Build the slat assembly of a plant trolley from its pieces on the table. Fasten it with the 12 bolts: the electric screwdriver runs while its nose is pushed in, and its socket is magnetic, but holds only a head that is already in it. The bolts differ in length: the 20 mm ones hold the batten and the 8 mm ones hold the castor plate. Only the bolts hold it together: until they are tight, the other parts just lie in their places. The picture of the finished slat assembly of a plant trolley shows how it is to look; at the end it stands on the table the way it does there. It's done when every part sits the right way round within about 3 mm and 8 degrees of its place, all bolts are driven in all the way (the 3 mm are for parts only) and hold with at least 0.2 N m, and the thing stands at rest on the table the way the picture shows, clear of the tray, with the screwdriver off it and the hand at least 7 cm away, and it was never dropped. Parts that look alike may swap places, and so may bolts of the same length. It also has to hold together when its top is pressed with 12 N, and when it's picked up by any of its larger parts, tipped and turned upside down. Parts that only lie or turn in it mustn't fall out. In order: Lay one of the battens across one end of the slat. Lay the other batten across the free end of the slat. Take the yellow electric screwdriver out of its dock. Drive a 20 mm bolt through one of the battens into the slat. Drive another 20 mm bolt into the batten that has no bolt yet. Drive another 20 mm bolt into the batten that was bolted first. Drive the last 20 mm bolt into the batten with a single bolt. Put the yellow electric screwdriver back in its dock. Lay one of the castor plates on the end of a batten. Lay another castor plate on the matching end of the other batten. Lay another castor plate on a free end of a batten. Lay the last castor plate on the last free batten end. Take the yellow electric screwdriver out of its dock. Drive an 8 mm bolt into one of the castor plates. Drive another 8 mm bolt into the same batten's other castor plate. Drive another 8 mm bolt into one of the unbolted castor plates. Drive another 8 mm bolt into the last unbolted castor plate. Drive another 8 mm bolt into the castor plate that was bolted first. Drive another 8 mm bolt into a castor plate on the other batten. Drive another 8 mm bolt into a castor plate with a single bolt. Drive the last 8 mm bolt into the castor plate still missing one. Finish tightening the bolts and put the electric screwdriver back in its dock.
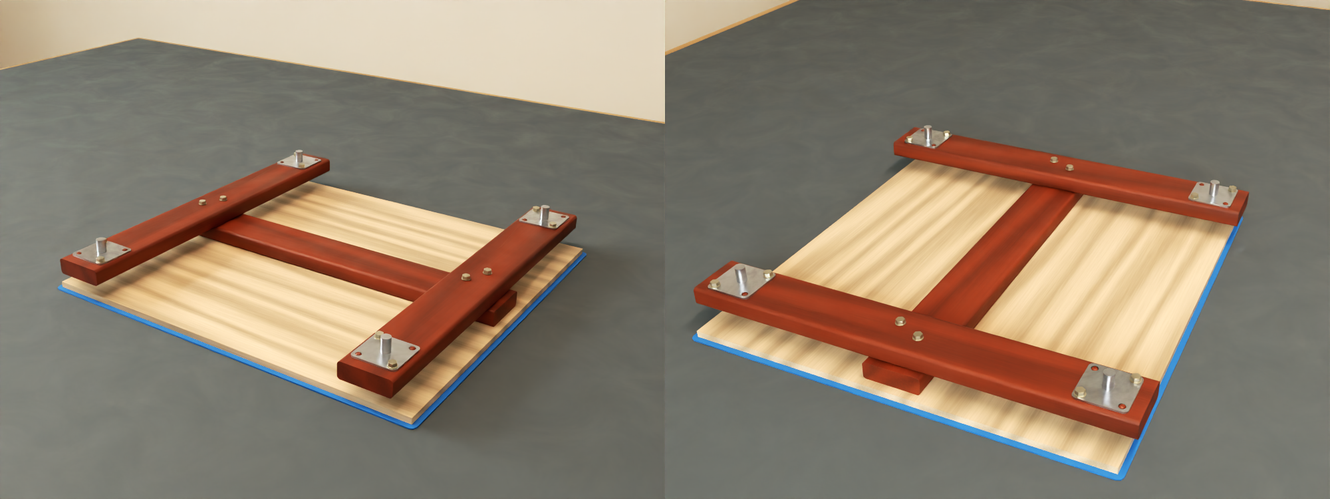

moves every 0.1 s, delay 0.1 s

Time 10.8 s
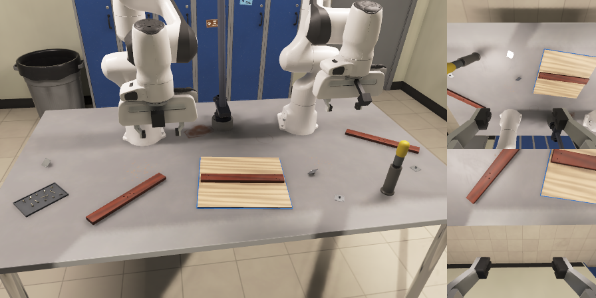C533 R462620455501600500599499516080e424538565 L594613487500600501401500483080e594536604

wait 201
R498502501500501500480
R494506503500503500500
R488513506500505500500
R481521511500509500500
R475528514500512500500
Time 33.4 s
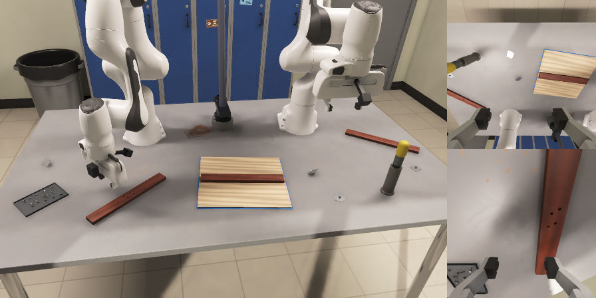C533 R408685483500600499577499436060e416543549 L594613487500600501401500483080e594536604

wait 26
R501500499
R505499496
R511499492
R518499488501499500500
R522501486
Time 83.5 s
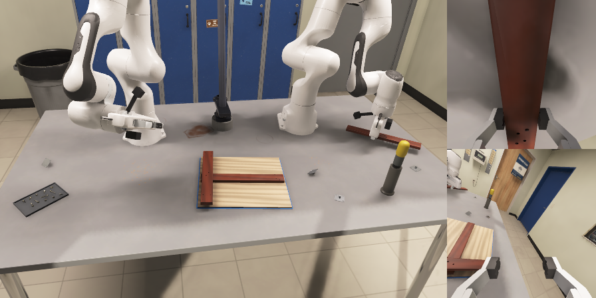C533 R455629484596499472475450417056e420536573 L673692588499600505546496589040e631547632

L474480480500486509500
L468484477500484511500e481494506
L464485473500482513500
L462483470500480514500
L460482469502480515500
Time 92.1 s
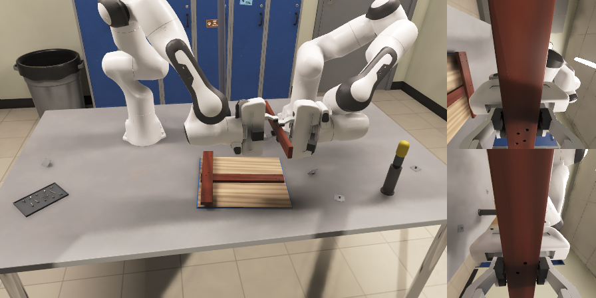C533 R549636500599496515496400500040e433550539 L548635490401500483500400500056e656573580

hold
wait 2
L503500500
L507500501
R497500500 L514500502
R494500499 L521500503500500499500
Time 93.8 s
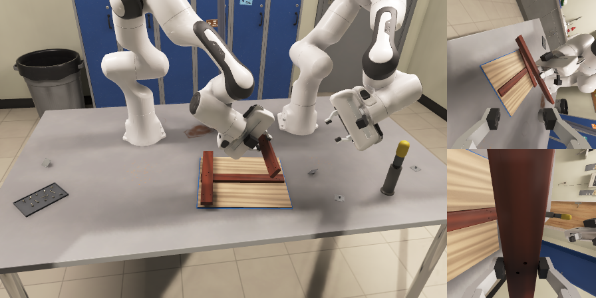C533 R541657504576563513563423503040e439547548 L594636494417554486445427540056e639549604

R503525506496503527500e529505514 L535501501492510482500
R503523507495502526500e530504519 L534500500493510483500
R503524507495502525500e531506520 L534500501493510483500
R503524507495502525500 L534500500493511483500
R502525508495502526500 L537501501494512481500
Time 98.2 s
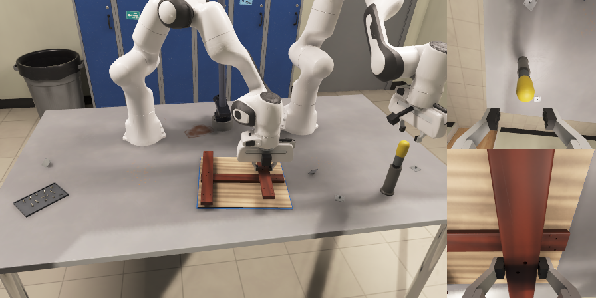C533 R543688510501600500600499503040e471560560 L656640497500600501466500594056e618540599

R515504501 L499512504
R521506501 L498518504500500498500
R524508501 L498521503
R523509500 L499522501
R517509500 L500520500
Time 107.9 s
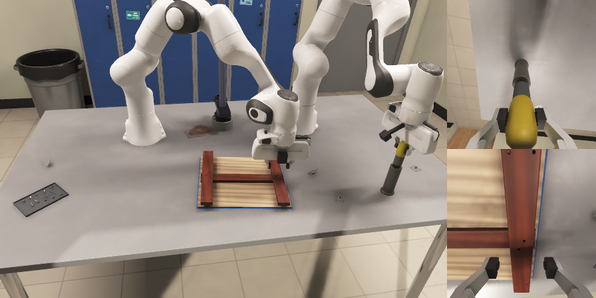C533 R556685511501600500600499503053e476565561 L656656499502600501466500594034e627544597

R472491494501497501471 L501471500
R460494492502496502500 L500467500
R452496491502494503500 L500466500e469490503
R449498490503494503500 L500468500
R449498491503494502500 L501468500
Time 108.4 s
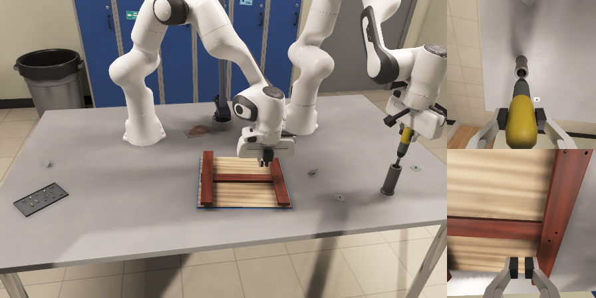C533 R540682508499600502600501510009e467557560 L656641499502600501466500594034e614539599

R448499490503494502500 L500466500
R448499490503494503500 L500465500
R447500490503494503500 L496468500
R447499489502494503500 L490472499
R447498489502494502500 L478480499
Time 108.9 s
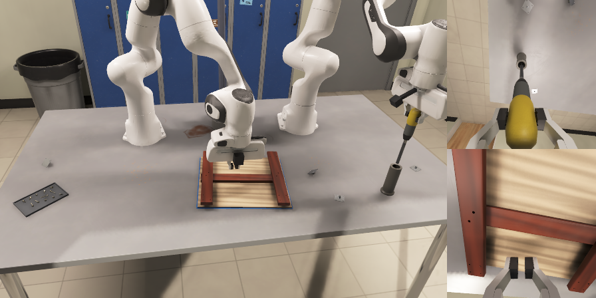C533 R509681502494600507597504523009e453548558 L655623499502600501466500594034e619539610

R448498490503494502500 L465487499
R448498490503495503500 L455493499
R448498489503494503500 L449496499e503501509
R449498490503494502500 L447498499
R449499491503494502500 L447497499
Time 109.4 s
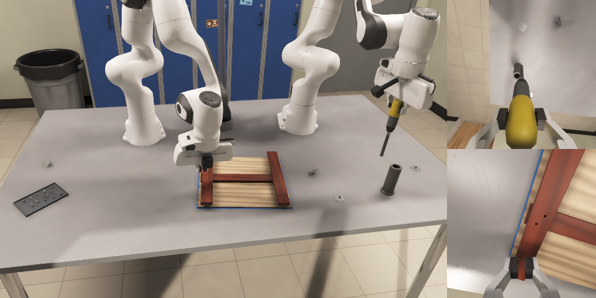C533 R482680496489599510594507534009e442544557 L634618498503600501466500594034e620540615

R448499490503495502500 L447497499
R448499489503495502500 L447498499
R448499489503494502500 L446498499e496499495
R448498489503494502500 L446497499
R448498489503494502500 L447497499
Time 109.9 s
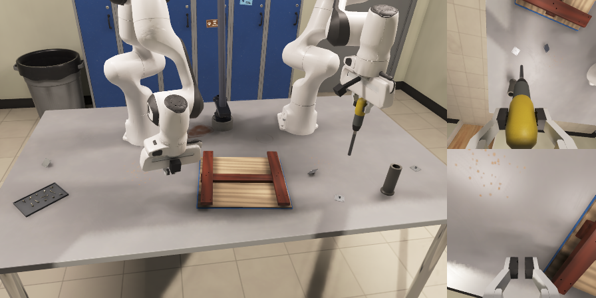C533 R457680491486598513590507544009e435542556 L608617497503600501466500594034e618539614

R449498489503494502500 L447498499
R449498490504495503500 L447497499
R448498490503495502500 L448497499500501499500
R448499489503494502500e495502493 L448497499
R448500489503494502500 L447497499500500500500
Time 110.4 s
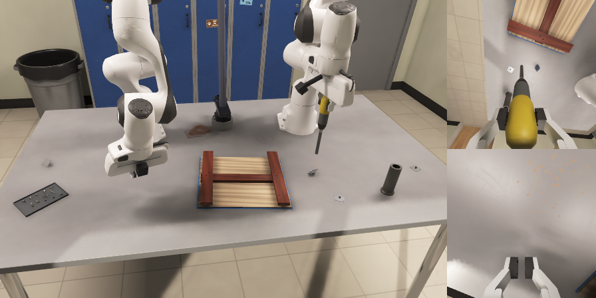C533 R430679485481597517584506554009e428542554 L580616497504600501466501594034e611537609

R449499489504494502500 L447497499
R448498490503495502500 L446497499
R448499490503495502500 L447498499
R448500490503494502500 L447498499
R448499490504494502500 L447497499
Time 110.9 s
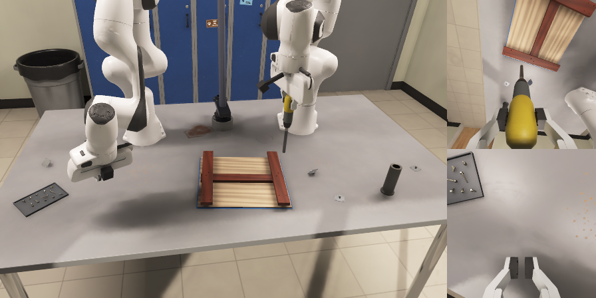C533 R399678478477595521576504564009e424544547 L549615496504600501466500594034e596537601

R448498490504495502500 L447497499
R449498490503495502500 L447497499
R450498490503494501500 L447497499
R452499490503495501500 L447498499
R458503492503496502500 L449499499
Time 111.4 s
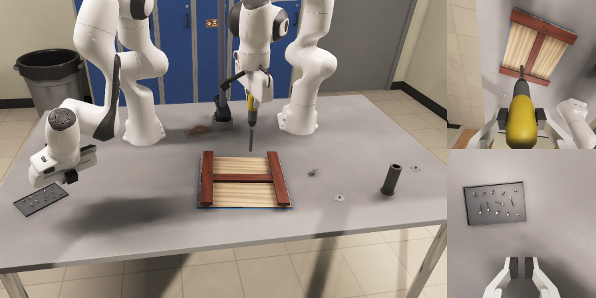C533 R372677473472593525569501573009e420549538 L521613495504600501466501594034e581539594

R468508496502497502500 L454500498e467511490
R480510499501498501500 L461501496500500500500
R490509501 L469503495
R497506500 L479504494
R499503500 L487503495
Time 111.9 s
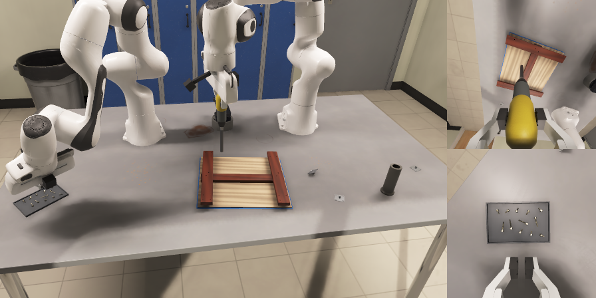C533 R360681472470592526566500575009e418553532 L500614492504600501466501594034e567545589

R500501500 L492502497
hold
hold
hold
hold
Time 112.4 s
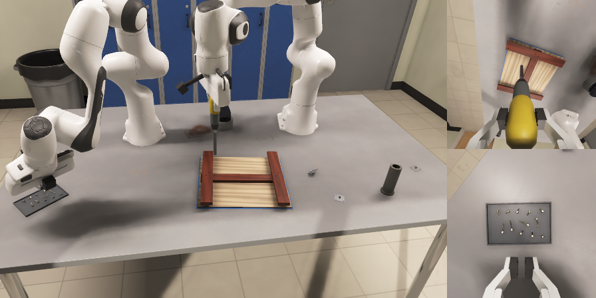C533 R359681472470592526566500575009e418553532 L497616491504600501466501594034e565546588

L500499500
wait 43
R500501502499499499500
R499503505498497496500
R498506511496494492500
R497510518492491487500
R497513523489488483500
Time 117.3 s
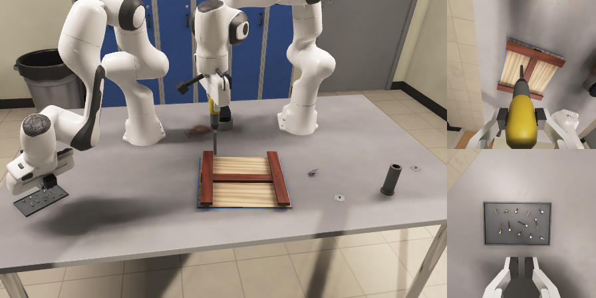C533 R359683475476595520561498579009e413551535 L497615491504600501466501594034e565546588

R496515525488487482500
R496516522489489484500
R496516517492492489500
R498514510495495493500 L500499500
R500511504
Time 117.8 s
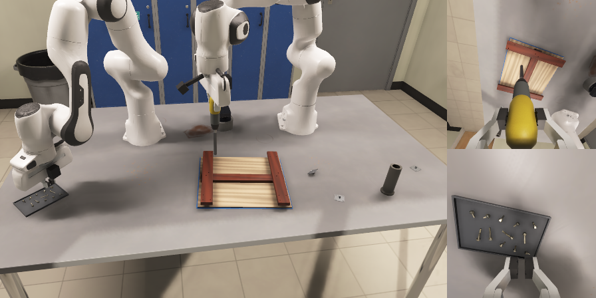C533 R357691485498600501543500590009e400550540 L497615491504600501466501594034e565546588

R500507501499500499500
hold
hold
R500499500 L500499500
hold
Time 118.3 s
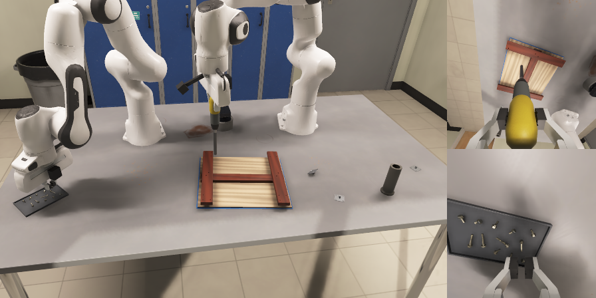C533 R357693486500600500543500590009e398551539 L497615491504600501466501594034e565546588

R500500500
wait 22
R501503500
R502507500500499500500
R502510500500498500500
R501510499500498500500
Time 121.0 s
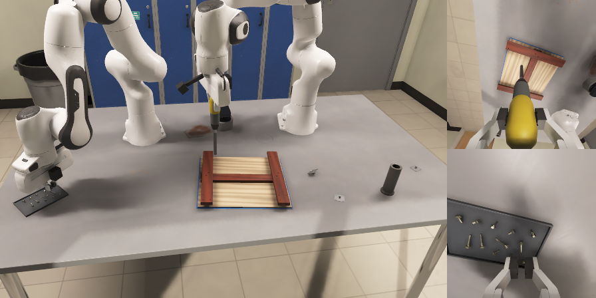C533 R357695486500600500542500591009e398553537 L497615491504600501466501594034e565546588

R501509500
R501507500
R500505500
R500503500
R500502500
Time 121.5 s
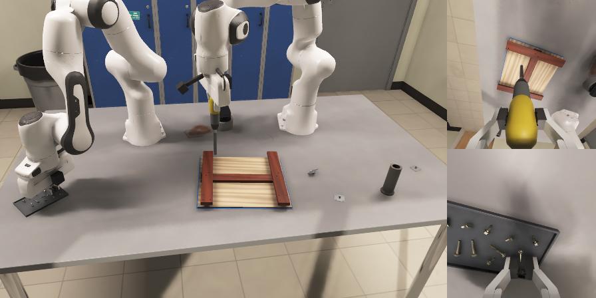C533 R358699486500600500541500591009e396555535 L497615491504600501466501594034e565546588

R500502501
R500502501
hold
R500501500
R500501500500500500492
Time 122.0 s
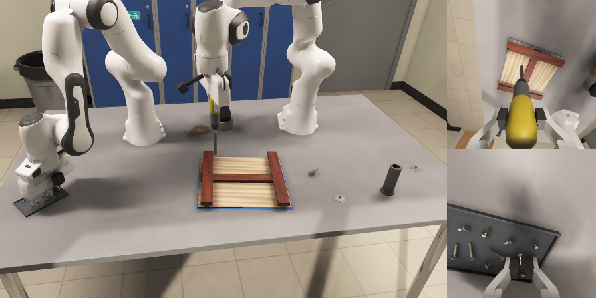C533 R358700486500600500541500591009e396555535 L497615491504600501466501594034e565546588

hold
hold
hold
hold
hold
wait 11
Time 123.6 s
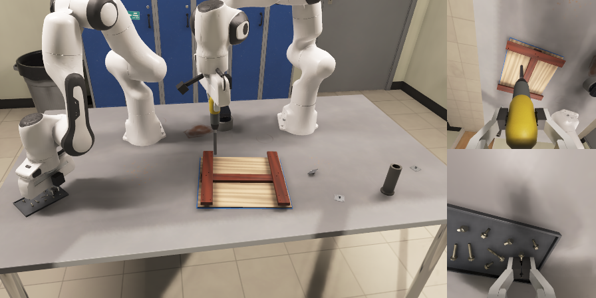C533 R358700486500600500541500591002e396555534 L497615491504600501466501594034e565546588

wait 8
R500499500
R500496500
R501491499
R506484499501502499500
R513480500503507496500
R525481500505513493500e517487512
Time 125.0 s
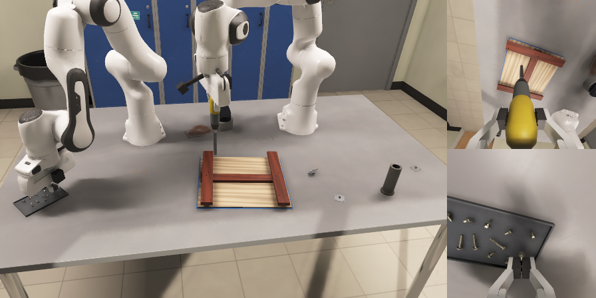C533 R360694486502600501545498589002e399551539 L497615491504600501466501594034e565546588

R536485500508517490500
R545488499510521489500
R549490499512523488500
R552490499514524487500
R552490499515524488500
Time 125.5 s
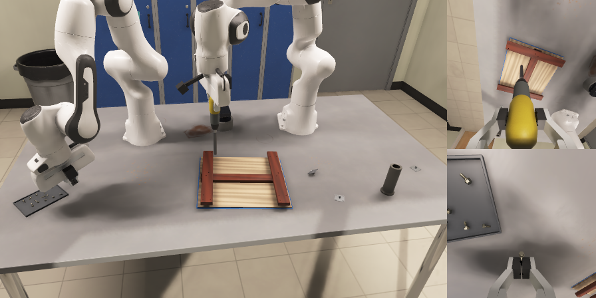C533 R381688486522597513570475567002e405548542 L497615491504600501466501594034e565546588

R552489499516523489500
R553489499518522489500
R552489499519521490500
R552489499520521491500
R551490500521520491500
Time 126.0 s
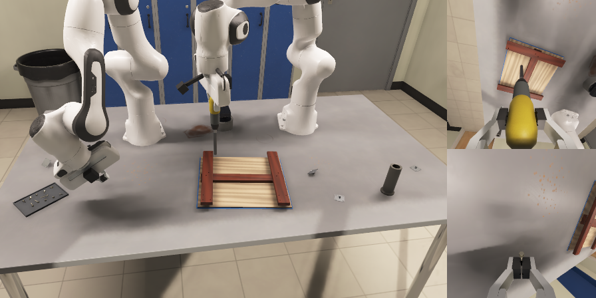C533 R408683486547584527582447521002e410547543 L497615491504600501466501594034e565546588

R551490500522519492500
R551489500523518492500
R552489499524517493500
R552490499525516493500
R552489498526515494500
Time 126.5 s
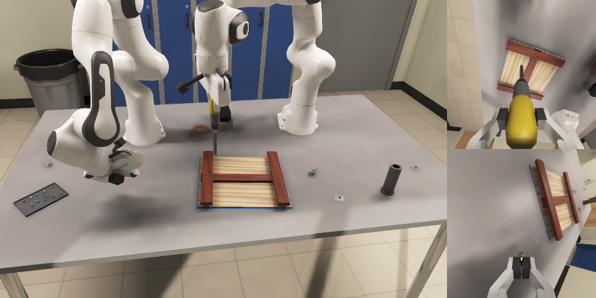C533 R438676486570560539572440464002e414550537 L497615491504600501466501594034e565546588

R552489498527514495500
R552489498527512495500
R552490499528511495500
R551490499528510495500
R551490499529508496500
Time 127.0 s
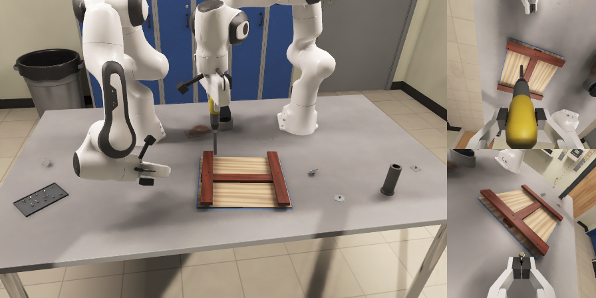C533 R465671485582533546556465425002e419555530 L497615491504600501466501594034e565546588

R550490499529507496500
R547491500526505496500
R542493502521504497500
R536496505514502498500
R529498508508501499500
